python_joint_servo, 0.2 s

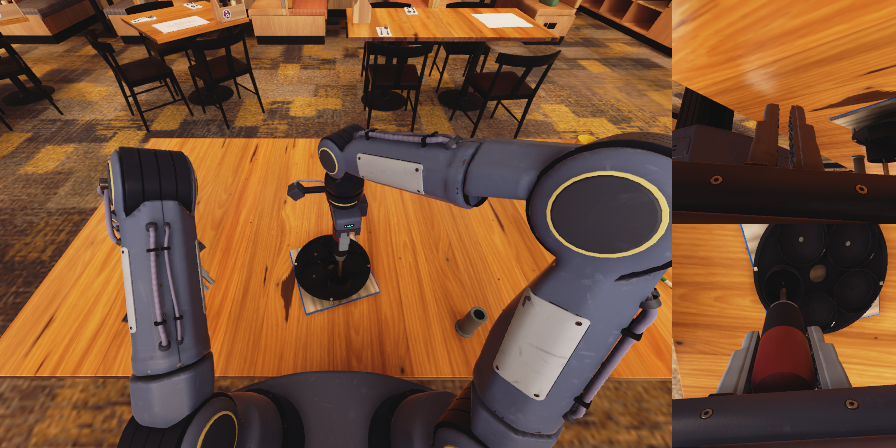R joints -36 30 -2 94 -17 69 -58, 414 -11 245, 0 2 -100, 99 17 0, 37. L joints -6 52 -59 89 36 88 -3, 378 326 97, -35 -53 -77, 82 -57 3, 8. Torso joints 480. Base. Head 0 50. Camera 50 1 729, 64 0 -77, 0 -100 0
right.servo_j([-0.629, 0.518, -0.027, 1.636, -0.290, 1.199, -1.008])
right.gripper.move(0.037)
left.servo_j([-0.102, 0.911, -1.031, 1.561, 0.621, 1.541, -0.054])
left.gripper.move(0.008)
torso.move(0.480)
base.move(0.000, 0.000, 0.000)
head.move(0.001, 0.878)

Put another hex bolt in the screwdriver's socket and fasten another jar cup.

right.servo_j([-0.625, 0.528, -0.027, 1.653, -0.293, 1.174, -1.005])
right.gripper.move(0.001)
left.servo_j([-0.126, 0.881, -1.053, 1.567, 0.473, 1.384, -0.253])
left.gripper.move(0.009)
